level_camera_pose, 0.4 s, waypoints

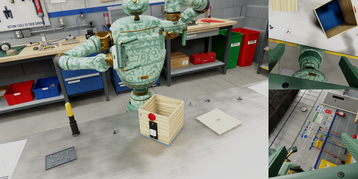R -13 248 834, 86 -31 -41, 3 83 -55, 110. L 172 268 975, 0 100 1, -97 0 -26, 110. Base. Camera 730, -4 46 89, 100 9 0
R497562459586469459503583445110 L543567494500600501403500474110 B500500500

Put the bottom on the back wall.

R509573467596507473479584450110
